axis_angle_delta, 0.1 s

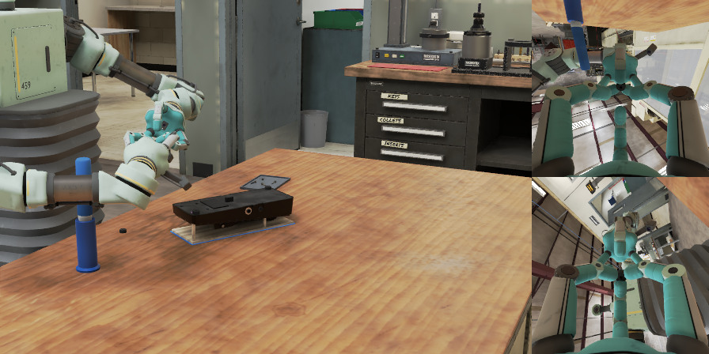R 459 -105 231, -26 95 14, -86 -16 -49, 9, tips 0 -13 130, 13 7 131, -9 5 130. L 454 -85 234, 26 -96 -14, 82 29 -50, 28, tips 0 22 133, 19 -11 132, -19 -11 132. Base. Camera 1161 -1546 576, -29 92 -26, 95 30 0

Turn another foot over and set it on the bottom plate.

right position: 0.0 0.0 0.0; gripper: 0.0; thumb: 0.0 1.1 -0.7; index: -1.6 -1.0 -1.4; middle: 1.5 -0.9 -1.3
left position: 0.1 -0.5 -0.1; gripper: 2.8; thumb: 0.0 0.0 -0.1; index: 0.0 0.0 0.0; middle: 0.0 -0.1 0.0
base: 0.0 0.0 0.0
